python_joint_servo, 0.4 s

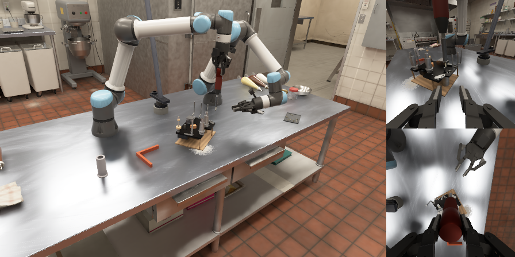R joints 44 20 62 81 90 -46, 419 114 378, -1 -2 -100, 100 1 -1, 37. L joints -15 26 104 58 49 10, 470 228 146, -52 -83 -23, -84 54 -4, 34. Camera 1461 -911 775, -68 56 -46, 62 79 4
right.servo_j([0.770, 0.346, 1.078, 1.410, 1.571, -0.810])
right.gripper.move(0.037)
left.servo_j([-0.267, 0.452, 1.812, 1.004, 0.849, 0.168])
left.gripper.move(0.034)

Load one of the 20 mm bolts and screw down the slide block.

right.servo_j([0.708, 0.124, 1.350, 1.467, 1.574, -0.872])
right.gripper.move(0.000)
left.servo_j([-0.332, 0.422, 1.761, 1.138, 1.061, 0.094])
